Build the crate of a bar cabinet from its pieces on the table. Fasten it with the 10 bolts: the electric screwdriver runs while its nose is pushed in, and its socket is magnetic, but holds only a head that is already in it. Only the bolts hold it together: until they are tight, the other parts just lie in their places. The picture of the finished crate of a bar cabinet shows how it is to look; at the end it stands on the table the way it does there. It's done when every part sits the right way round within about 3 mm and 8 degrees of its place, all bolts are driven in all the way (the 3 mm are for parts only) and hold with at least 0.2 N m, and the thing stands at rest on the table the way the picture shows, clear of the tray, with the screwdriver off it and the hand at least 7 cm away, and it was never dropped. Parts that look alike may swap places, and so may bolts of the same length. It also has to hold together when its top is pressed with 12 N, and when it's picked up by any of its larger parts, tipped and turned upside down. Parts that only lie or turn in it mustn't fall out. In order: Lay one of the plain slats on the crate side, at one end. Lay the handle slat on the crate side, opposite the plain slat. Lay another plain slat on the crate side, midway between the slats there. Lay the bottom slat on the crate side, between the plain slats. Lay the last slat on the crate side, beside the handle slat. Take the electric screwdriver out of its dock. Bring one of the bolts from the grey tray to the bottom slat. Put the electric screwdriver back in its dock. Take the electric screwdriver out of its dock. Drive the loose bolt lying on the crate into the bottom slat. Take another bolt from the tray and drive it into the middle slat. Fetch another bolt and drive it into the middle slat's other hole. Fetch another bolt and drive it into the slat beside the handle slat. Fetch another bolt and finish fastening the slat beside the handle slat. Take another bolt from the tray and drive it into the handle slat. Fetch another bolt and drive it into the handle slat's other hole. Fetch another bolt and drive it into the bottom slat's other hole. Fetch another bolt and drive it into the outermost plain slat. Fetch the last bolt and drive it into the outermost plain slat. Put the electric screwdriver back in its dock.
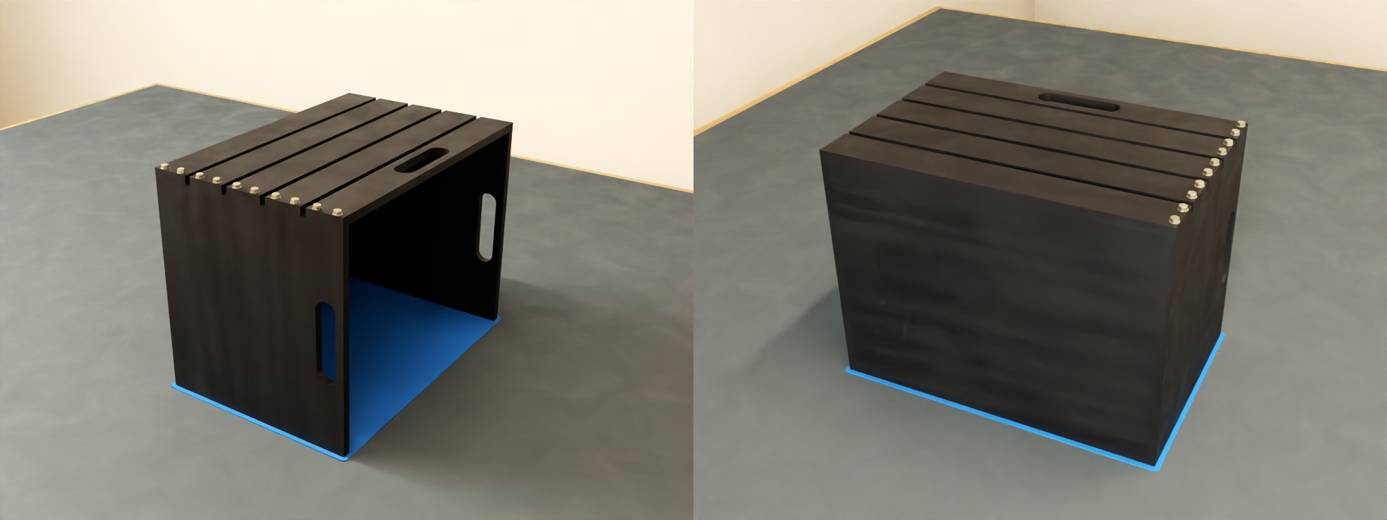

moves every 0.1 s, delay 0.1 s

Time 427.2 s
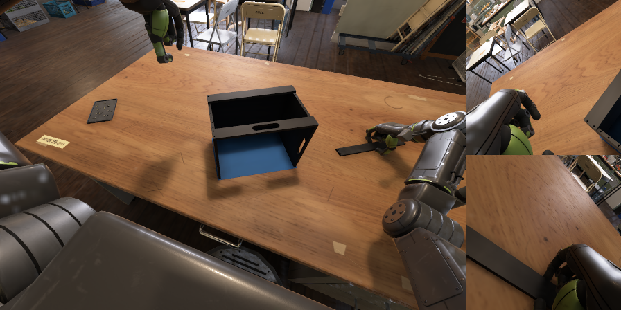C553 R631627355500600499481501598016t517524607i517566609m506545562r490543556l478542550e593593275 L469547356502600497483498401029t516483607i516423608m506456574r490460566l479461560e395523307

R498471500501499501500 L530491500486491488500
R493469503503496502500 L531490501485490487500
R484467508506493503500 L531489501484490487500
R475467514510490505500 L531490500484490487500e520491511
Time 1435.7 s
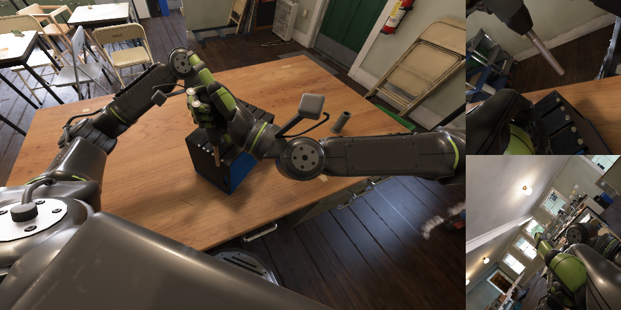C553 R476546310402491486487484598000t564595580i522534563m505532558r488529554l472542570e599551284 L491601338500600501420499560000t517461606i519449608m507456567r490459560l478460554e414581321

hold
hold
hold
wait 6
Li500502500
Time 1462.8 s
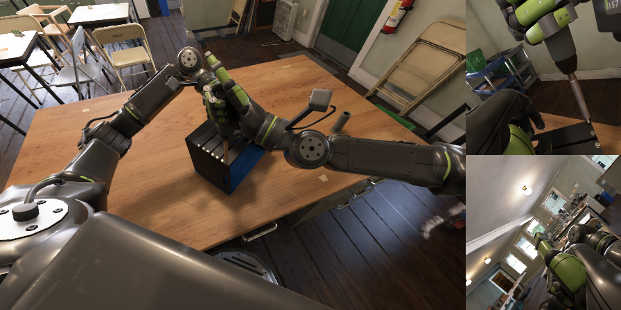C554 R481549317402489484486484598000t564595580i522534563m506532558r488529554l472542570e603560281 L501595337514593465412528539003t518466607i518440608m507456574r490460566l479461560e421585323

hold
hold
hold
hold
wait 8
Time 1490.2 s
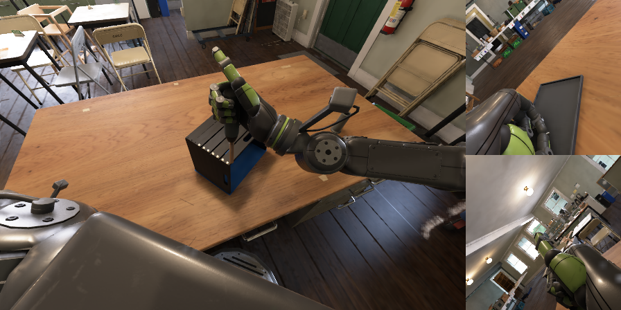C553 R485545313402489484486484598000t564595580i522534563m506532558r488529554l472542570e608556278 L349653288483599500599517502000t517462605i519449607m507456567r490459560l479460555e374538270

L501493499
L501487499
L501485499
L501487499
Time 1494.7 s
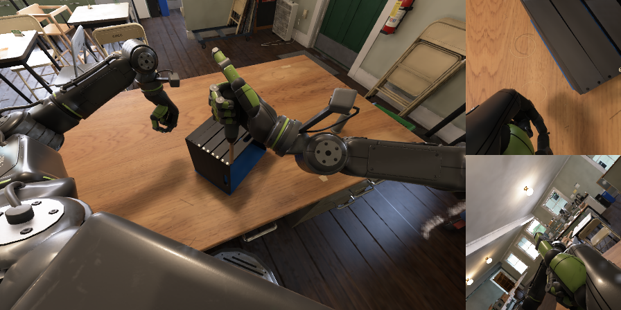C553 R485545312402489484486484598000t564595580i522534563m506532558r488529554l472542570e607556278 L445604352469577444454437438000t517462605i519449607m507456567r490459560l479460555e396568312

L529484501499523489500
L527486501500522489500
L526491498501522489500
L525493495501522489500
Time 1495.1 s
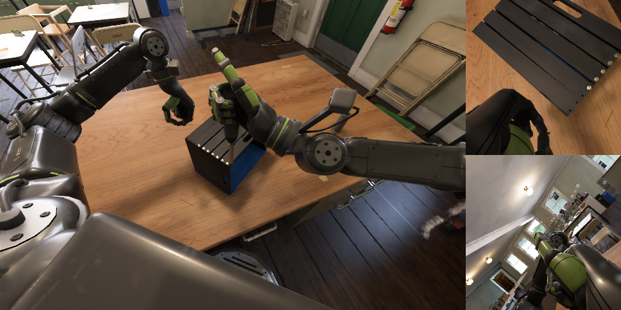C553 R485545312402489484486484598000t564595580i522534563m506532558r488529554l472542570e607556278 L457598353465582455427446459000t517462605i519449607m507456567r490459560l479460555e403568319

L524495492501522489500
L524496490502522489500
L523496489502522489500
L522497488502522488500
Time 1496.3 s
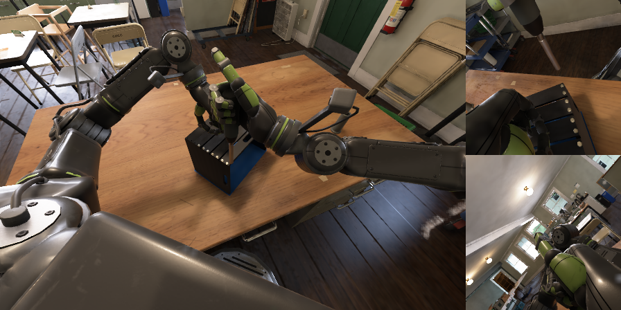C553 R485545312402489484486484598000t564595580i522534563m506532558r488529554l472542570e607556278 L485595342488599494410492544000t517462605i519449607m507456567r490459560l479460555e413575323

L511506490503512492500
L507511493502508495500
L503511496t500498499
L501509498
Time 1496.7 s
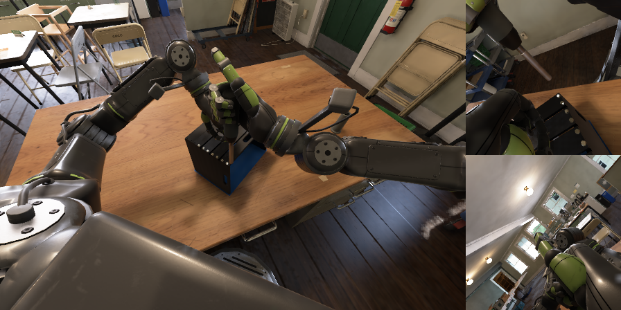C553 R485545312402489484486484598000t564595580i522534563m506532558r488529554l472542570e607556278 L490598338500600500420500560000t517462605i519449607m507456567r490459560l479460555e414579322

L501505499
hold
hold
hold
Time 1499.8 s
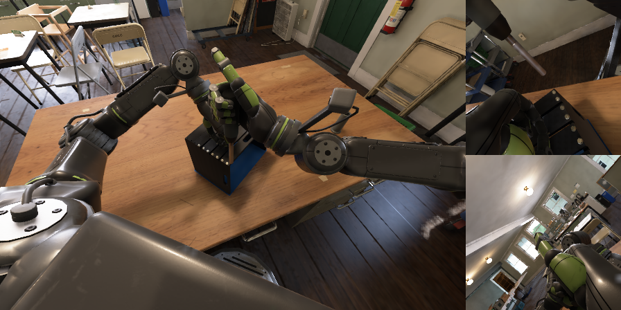C553 R485545312402489484486484598000t564595580i522534563m506532558r488529554l472542570e607556278 L491602338500600499421500561000t517462605i519449607m507456567r490459560l479460555e414581321

L501503499
L500502498
hold
hold
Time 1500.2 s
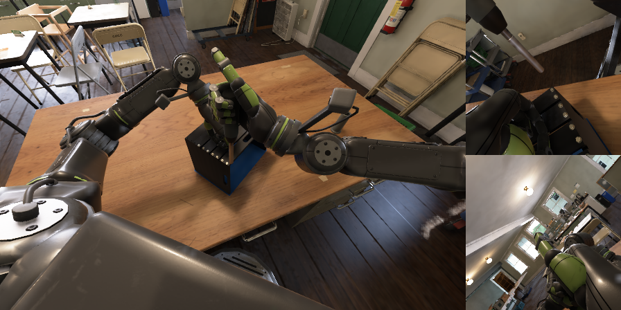C553 R485545312402489484486484598000t564595580i522534563m506532558r488529554l472542570e607556278 L491604338499600499421500561000t517462605i519449607m507456567r490459560l479460555e414582321

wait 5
L500499500
hold
L500499499
hold
hold
hold
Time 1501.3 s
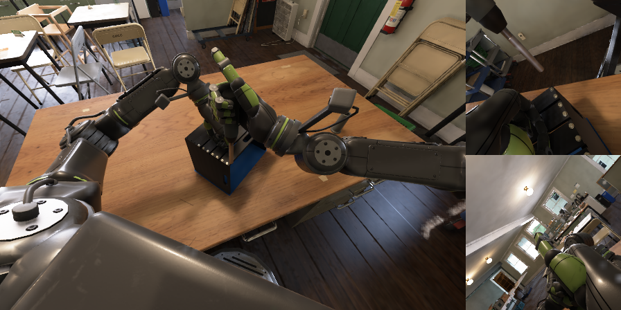C553 R485545312402489484486484598000t564595580i522534563m506532558r488529554l472542570e607556278 L491604338500600499420500561000t517462605i519449607m507456567r490459560l479460555e414582321

hold
Li500502500
hold
Lt500499500i500501500
Lt500500499i500500499
Lt500502500i500497500
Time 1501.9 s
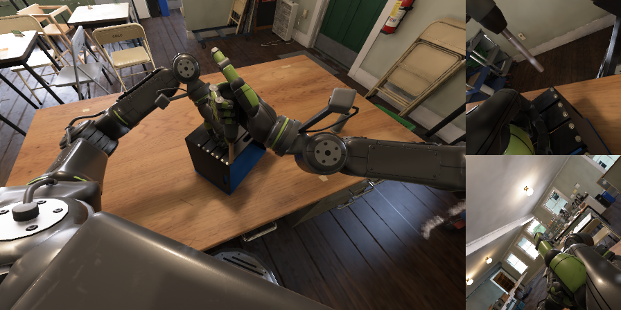C553 R485545312402489484486484598000t564595580i522534563m506532558r488529554l472542570e607556278 L491604338500600499420500561000t517462606i519449608m507456567r490459560l479460555e414582321

Lt500505500i499495500
Li499495500
Lt500501500
Li500498500
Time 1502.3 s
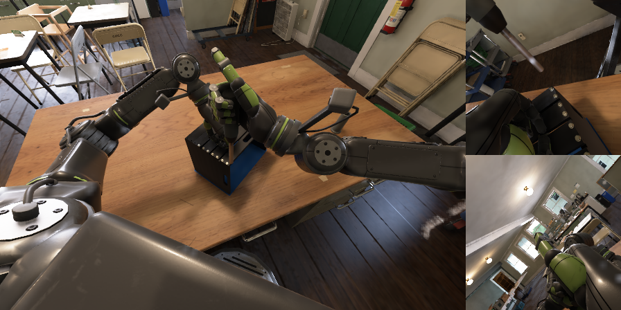C553 R485545312402489484486484598000t564595580i522534563m506532558r488529554l472542570e607556278 L491604338499600499420500561000t517466605i519445607m507456567r490459560l479460555e414582321

hold
hold
hold
hold
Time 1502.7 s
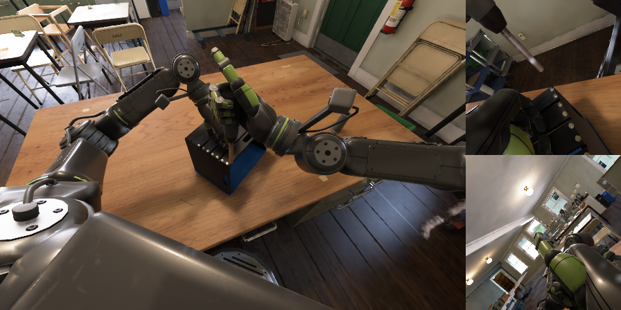C553 R485545312402489484486484598000t564595580i522534563m506532558r488529554l472542570e607556278 L491604338499600499420500561000t517465605i519443607m507456567r490459560l479460555e414582321

hold
L500497498
L500494498
R499499502500501499500 L500489502501501501500i499497500m500500502r500500502l500500502
R498499507500502499500 L499485508502501502500t500501501i499497501m500500505r500501503l500501503
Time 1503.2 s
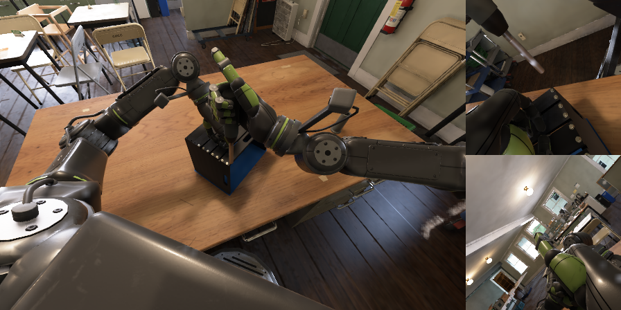C553 R485545312402489484486484598000t564595580i522534563m506532558r488529554l472542570e607556278 L491603338499600499421500561000t517465605i519443607m507456567r490459560l479460555e414582321

R494499517500504500500 L496486517503503503500m500500502r500502503l500502503
R489499527500506500500 L491488528505505505500m499500502r500501503l500501503
R487499533500507499500 L488490537507507507500m499500502e512478514
R487501535500508499500 L486491542509507508500e510467515
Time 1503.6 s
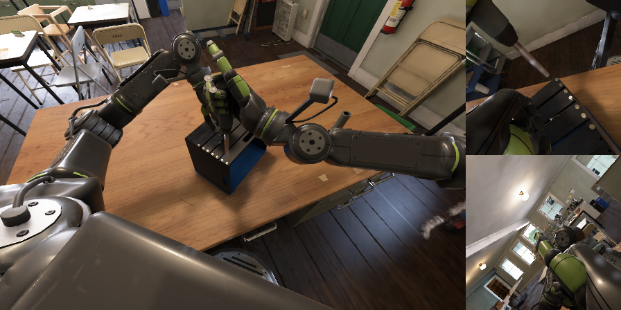C553 R481545322401489490492484598000t564595580i522534563m506532558r488529554l472542570e603555282 L488598348494600505424492565002t517466606i518440608m506457571r490460564l478461559e418577325

R489504531500507499500 L486491543509507509500m500500502r500499501e511466513
R492507524500505499500 L486492541509507508500m500500502e513468512
R495507517500504499500 L490494534508507507500r500500501
R497505510500503499500 L493495524506505505500
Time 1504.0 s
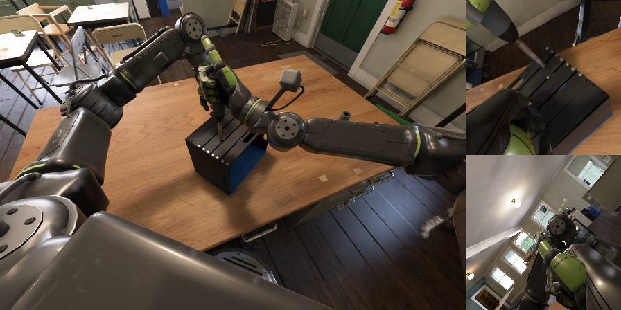C554 R477549335401490499500484599000t564595580i522534563m506532558r488529554l472542570e595556287 L481596367483597518433475570002t517466606i518440608m506457573r490460566l478461559e423565330

R498503504 L497496512503503503500
L499498504
hold
hold
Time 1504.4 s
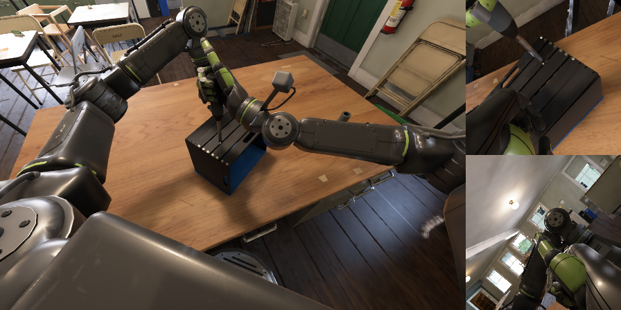C554 R476550337400490501502484599000t564595580i522534563m506532558r488529554l472542570e593557288 L479595373481596522437470572002t517466606i518440608m506457574r490460566l478461559e426561332

hold
hold
hold
L500498498
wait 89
R499498498
R497499498
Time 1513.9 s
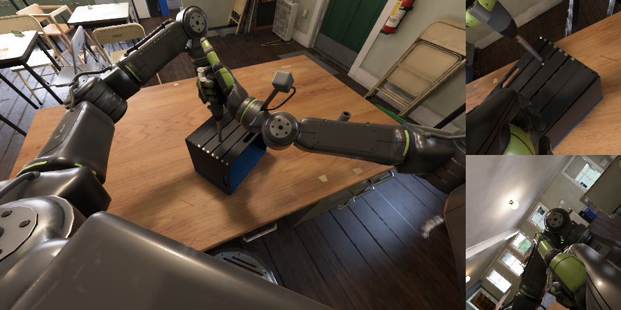C554 R476550337400490501502484599000t564595580i522534563m506532558r488529554l472542570e593557288 L479595373481596522437470572002t517466606i518440608m506457574r490460566l478461559e426561332

R495500498
R494501497
R495502496
R498504497
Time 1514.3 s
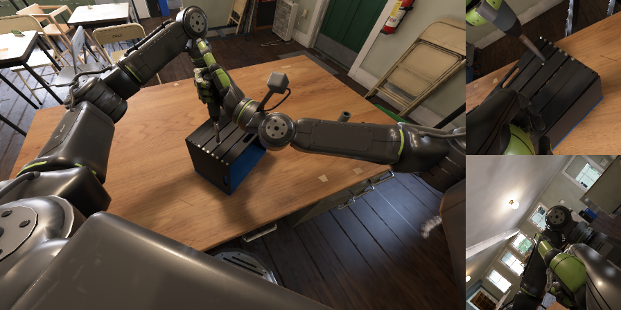C554 R474551337400490501502484599000t564595580i522534563m506532558r488529554l472542570e591557289 L479595373481596522437470572002t517466606i518440608m506457574r490460566l478461559e426561332

R500504497
R500503498
R500501499
R500500499
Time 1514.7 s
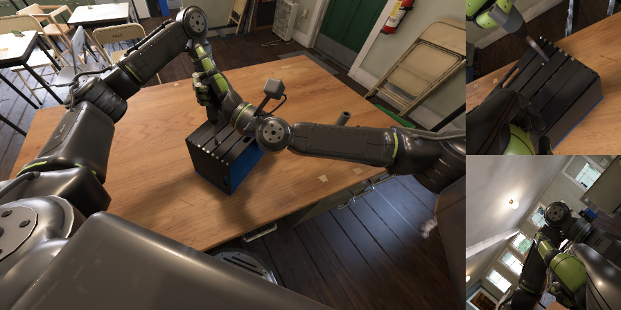C554 R473553337401490501502484599000t564595580i522534563m506532558r488529554l472542570e590559289 L479595373481596522437470572002t517466606i518440608m506457574r490460566l478461559e426561332

hold
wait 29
R501499499
R500500500
R499500500
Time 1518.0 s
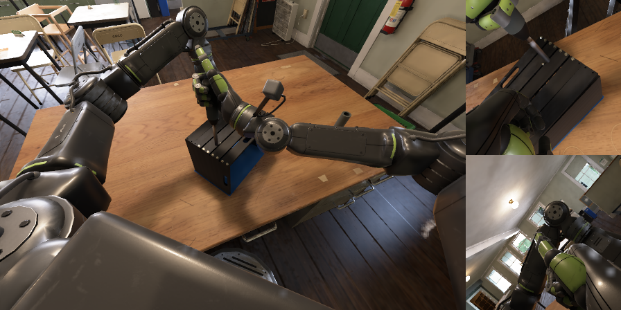C554 R473553337400490501502484599000t564595580i522534563m506532558r488529554l472542570e590559289 L479595373481596522437470572002t517466606i518440608m506457574r490460566l478461559e426561332

R499500499
R499500500
R499500500
hold
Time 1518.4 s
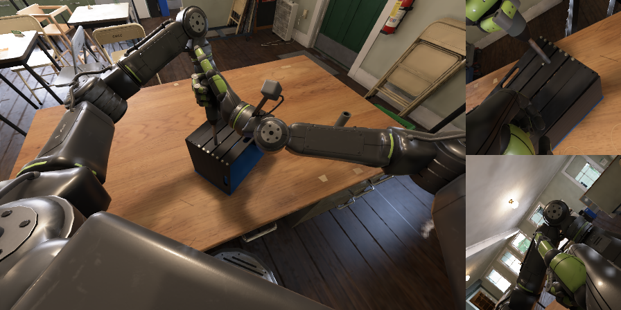C554 R472554337400490501502484599000t564595580i522534563m506532558r488529554l472542570e589559290 L479595373481596522437470572002t517466606i518440608m506457574r490460566l478461559e426561332

hold
R502498498
R503499497
hold
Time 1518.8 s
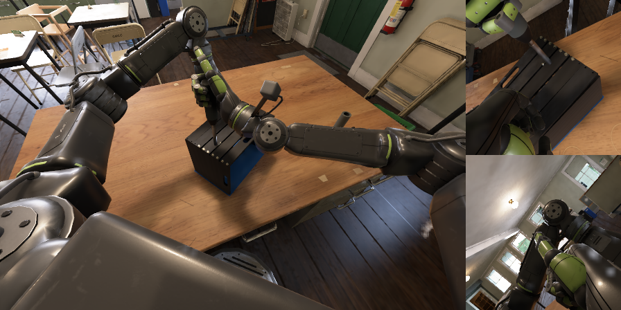C554 R472554338400490501502484599000t564595580i522534563m506532558r488529554l472542570e589560290 L479595373481596522437470572002t517466606i518440608m506457574r490460566l478461559e426561332

R502498497
hold
hold
R501497498
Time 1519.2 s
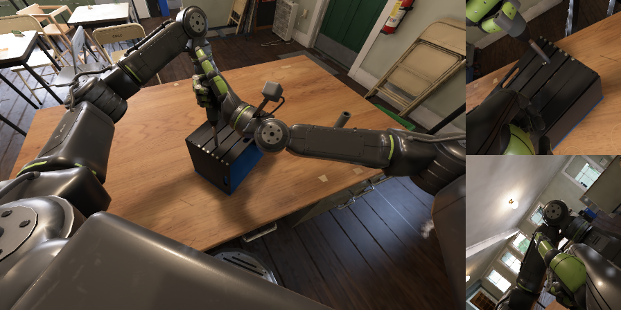C554 R473554337400490501502484599000t564595580i522534563m506532558r488529554l472542570e590560289 L479595373481596522437470572002t517466606i518440608m506457574r490460566l478461559e426561332

R501495498
R501493498
R501493499
R501495499
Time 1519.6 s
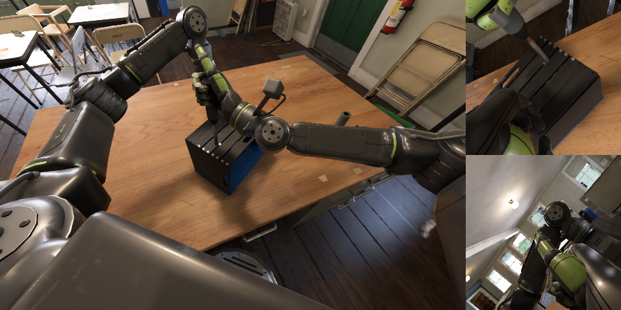C554 R473553337400490501502484599000t564595580i522534563m506532558r488529554l472542570e590559289 L479595373481596522437470572002t517466606i518440608m506457574r490460566l478461559e426561332

hold
R500498498
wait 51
R501498499
R502497499
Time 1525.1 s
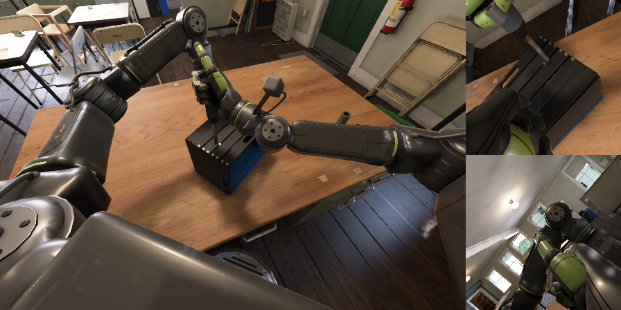C554 R473552337400490501502484599000t564595580i522534563m506532558r488529554l472542570e590558289 L479595373481596522437470572002t517466606i518440608m506457574r490460566l478461559e426561332

R504496500
R505495500
R506495501
R505495500
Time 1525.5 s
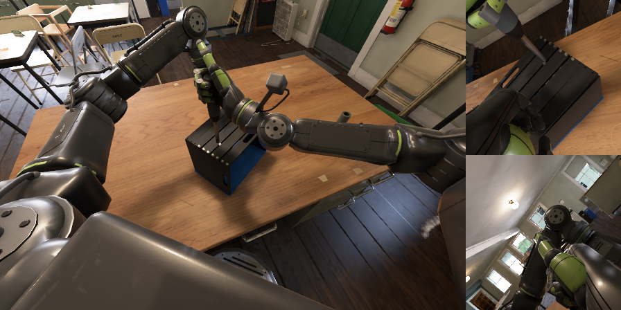C554 R474551338400490501502484599000t564595580i522534563m506532558r488529554l472542570e591557289 L479595373481596522437470572002t517466606i518440608m506457574r490460566l478461559e426561332

R504496500
hold
hold
hold
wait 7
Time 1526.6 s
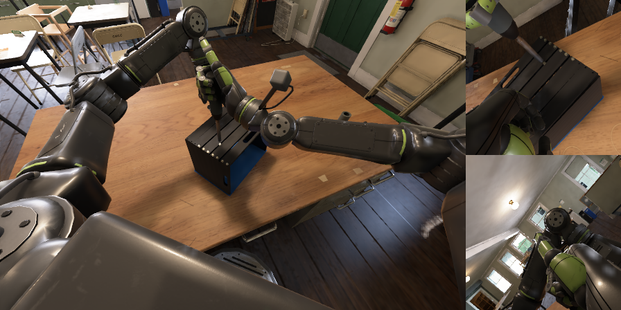C554 R475550338400490501502484599000t564595580i522534563m506532558r488529554l472542570e592557288 L479595373481596522437470572002t517466606i518440608m506457574r490460566l478461559e426561332

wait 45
R501499498
R501502497
R501505497
R501506498
R501505498
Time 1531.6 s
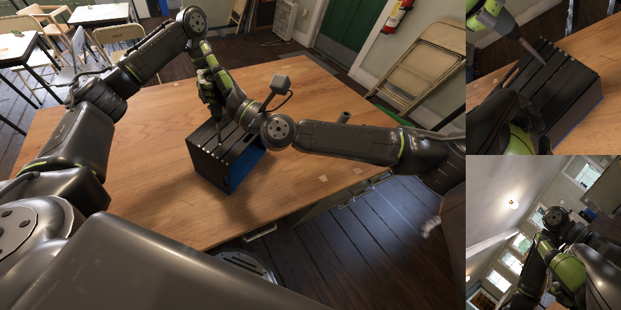C554 R475552338400490501502484599000t564595580i522534563m506532558r488529554l472542570e592558288 L479595373481596522437470572002t517466606i518440608m506457574r490460566l478461559e426561332

R501503498e499502500
R501501498
R500500498
R500500498
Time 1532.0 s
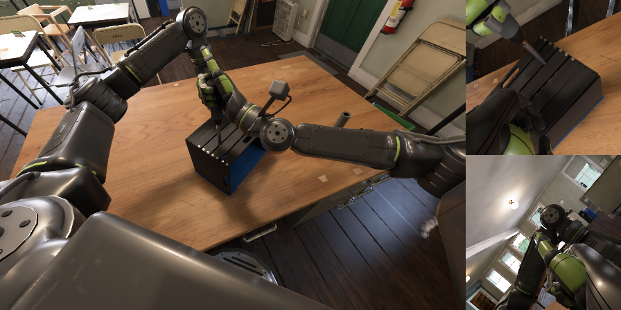C554 R475554338401490501502484599000t564595580i522534563m506532558r488529554l472542570e592560288 L479595373481596522437470572002t517466606i518440608m506457574r490460566l478461559e426562332

hold
hold
hold
hold
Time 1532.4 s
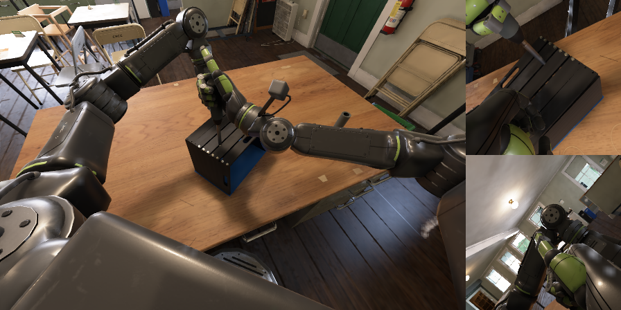C554 R475554338400491501502484599000t564595580i522534563m506532558r488529554l472542570e592560288 L479595373481596522437470572002t517466606i518440608m506457574r490460566l478461559e426562332

hold
hold
hold
hold
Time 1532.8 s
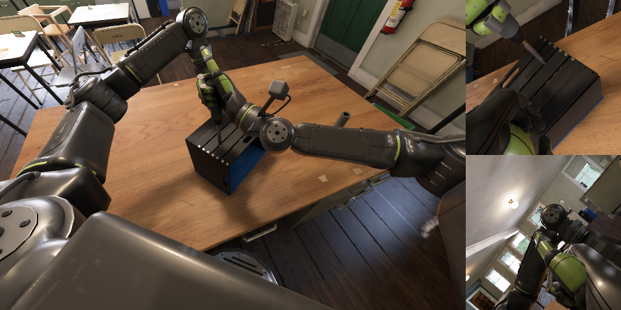C554 R475554338400491501502484599000t564595580i522534563m506532558r488529554l472542570e592560288 L479595373481596522437470572002t517466606i518440608m506457574r490460566l478461559e426562332

hold
hold
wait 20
R501498498
R501497498
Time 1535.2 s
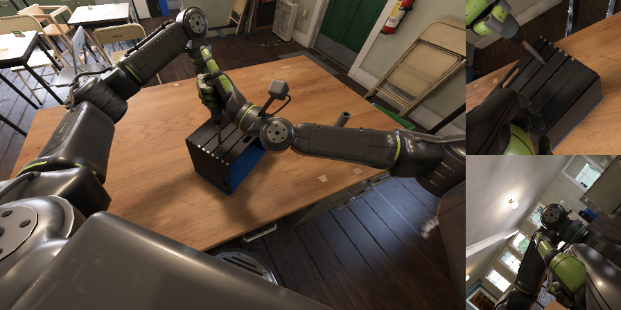C554 R475554338400491501502484599000t564595580i522534563m506532558r488529554l472542570e592560288 L479595373481596522437470572002t517466606i518440608m506457574r490460566l478461559e426562332

R501496499
hold
hold
hold
R501499498
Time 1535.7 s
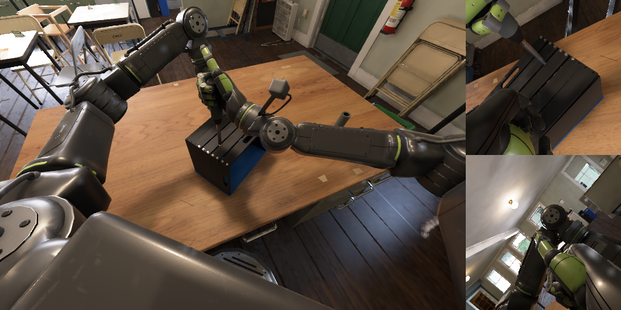C554 R475554338400490501502484599000t564595580i522534563m506532558r488529554l472542570e592560288 L479595373481596522437470572002t517466606i518440608m506457574r490460566l478461559e426562332

R501500498
R501500499
hold
R500499498
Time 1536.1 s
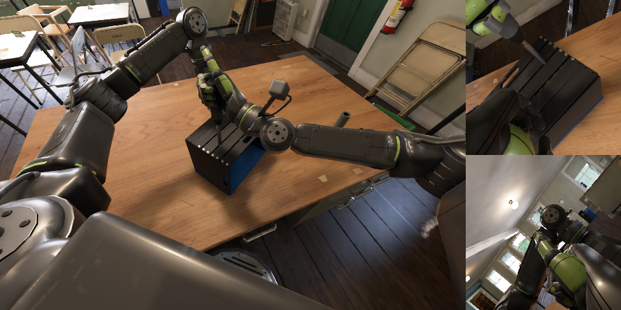C554 R475554338400490501502484599000t564595580i522534563m506532558r488529554l472542570e592560288 L479595373481596522437470572002t517466606i518440608m506457574r490460566l478461559e426562332

hold
hold
hold
hold
R501499499
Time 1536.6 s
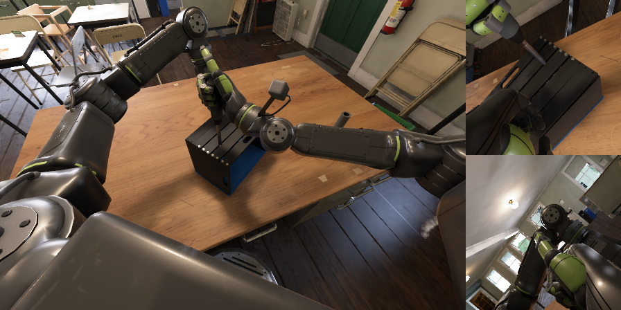C554 R475554338400490501502484599000t564595580i522534563m506532558r488529554l472542570e592560288 L479595373481596522437470572002t517466606i518440608m506457574r490460566l478461559e426562332

hold
hold
hold
hold
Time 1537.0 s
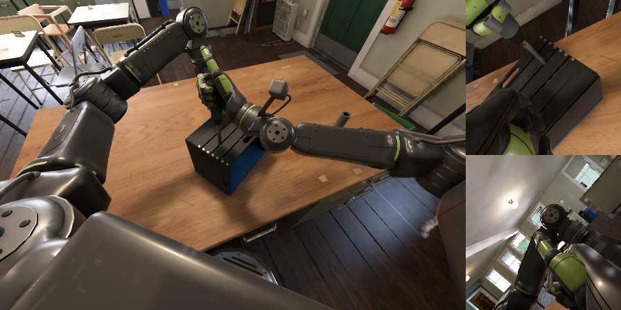C554 R475554338400490501502484599000t564595580i522534563m506532558r488529554l472542570e592560288 L479595373481596522437470572002t517466606i518440608m506457574r490460566l478461559e426562332

hold
hold
hold
hold
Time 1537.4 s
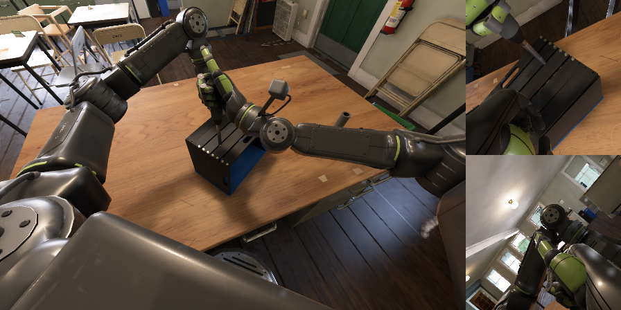C554 R475554338400490501502484599000t564595580i522534563m506532558r488529554l472542570e592560288 L479595373481596522437470572002t517466606i518440608m506457574r490460566l478461559e426562332

hold
hold
hold
hold
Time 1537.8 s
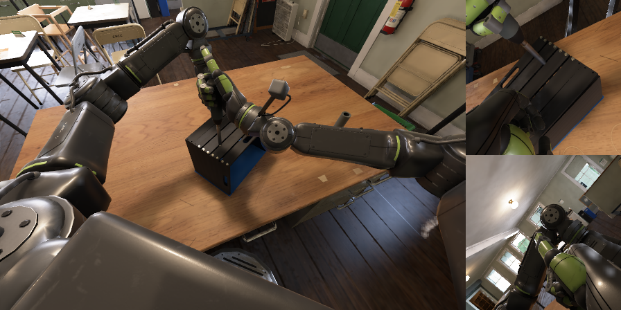C554 R475554338400490501502484599000t564595580i522534563m506532558r488529554l472542570e592560288 L479595373481596522437470572002t517466606i518440608m506457574r490460566l478461559e426562332

hold
hold
hold
hold
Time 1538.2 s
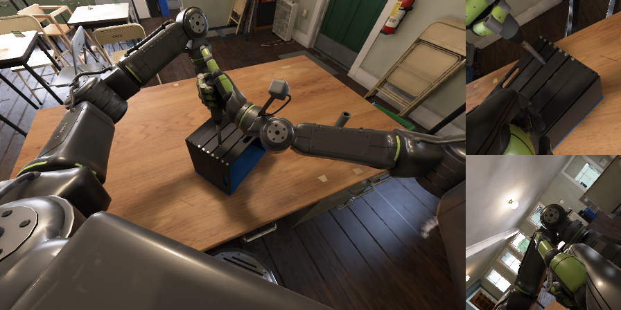C554 R475554338400490501502484599000t564595580i522534563m506532558r488529554l472542570e592560288 L479595373481596522437470572002t517466606i518440608m506457574r490460566l478461559e426562332

hold
hold
hold
hold
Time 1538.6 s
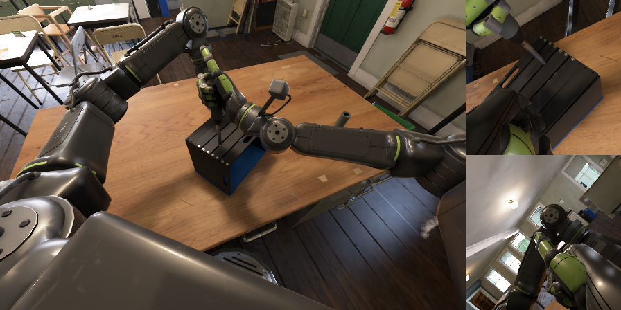C554 R475554338400490501502484599000t564595580i522534563m506532558r488529554l472542570e592560288 L479595373481596522437470572002t517466606i518440608m506457574r490460566l478461559e426562332

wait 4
R501500498
R501502498
R501503498500500501500
R501505498
R501504499500500501500
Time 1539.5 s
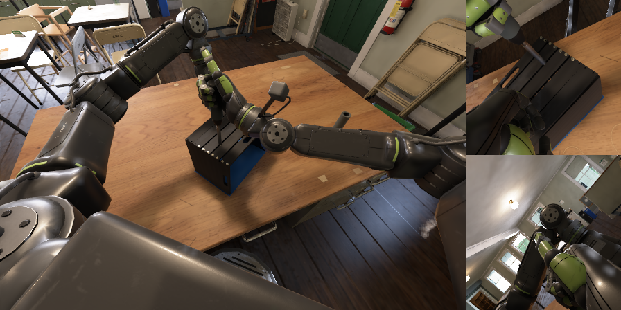C553 R475555338400490501502484599000t564595580i522534563m506532558r488529554l472542570e592561288 L479595373481595523437470572002t517466606i518440608m506457574r490460566l478461559e426562332

R501503499 L501499499
hold
hold
hold
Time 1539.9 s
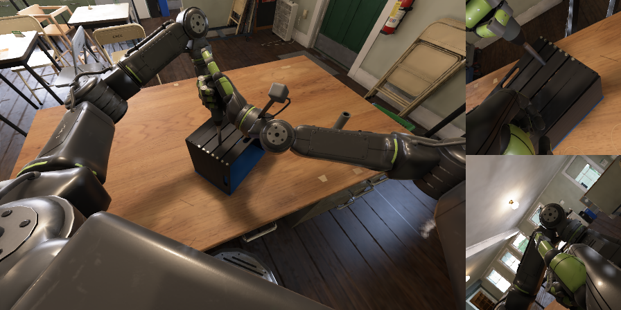C553 R475555338400490501502484599000t564595580i522534563m506532558r489529554l472542570e592562288 L479595373481596522437470572002t517466606i518440608m506457574r490460566l478461559e426562332

hold
hold
R500501498
R500499498
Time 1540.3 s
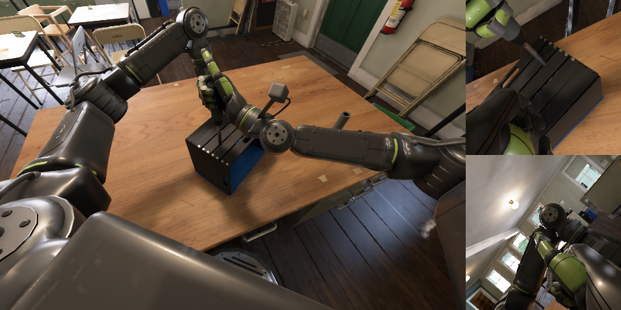C553 R475555338400490501502484599000t564595580i522534563m506532558r489529554l472542570e592562288 L479595373481596522437470572002t517466606i518440608m506457574r490460566l478461559e426562332

R500498498
R501498499500500500500
hold
hold
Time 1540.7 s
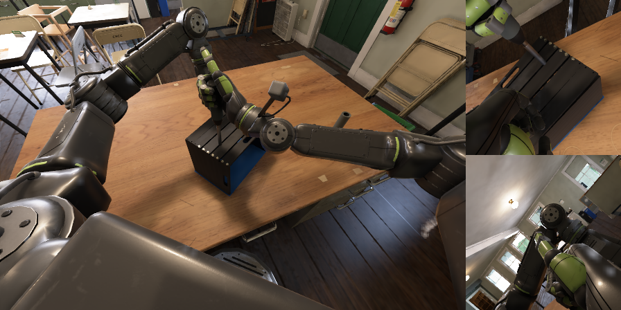C554 R475555338400491501502484599000t564595580i522534563m506532558r488529554l472542570e592561288 L480595373481596522437470572002t517466606i518440608m506457574r490460566l478461559e426562332

hold
hold
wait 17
R501497498 L498500497499498498500
R500493498 L495501494496495495500
